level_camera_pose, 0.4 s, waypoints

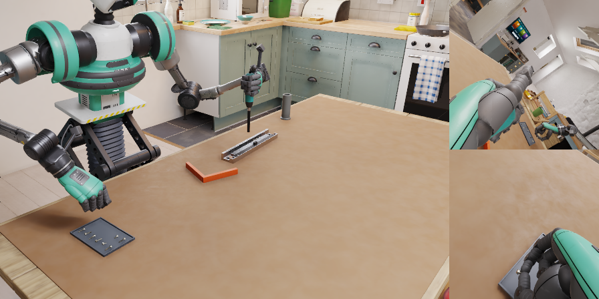R -336 601 967, 0 95 30, 92 12 -37, 0, tips 18 40 106, 19 53 108, 6 45 63, -10 43 56, -22 42 51. L 43 376 1443, -84 -3 -55, -55 2 84, 0, tips 65 -96 79, 22 -49 84, 5 -46 83, -11 -41 81, -29 -53 79. Base. Camera 658, 0 41 91, 100 -1 0
R416650492500595530592512463000t500500500i500500500m500500500r500500500l500500500 L511594611416497445445502584000t500500500i500500500m500500500r500500500l500500500 B500500500

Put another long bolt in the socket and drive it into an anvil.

R424648497510589545593508463001t502516490i503485490m500499501 L498589591414498449449501586000t499500500i500500497m500499497r500500497l500500499
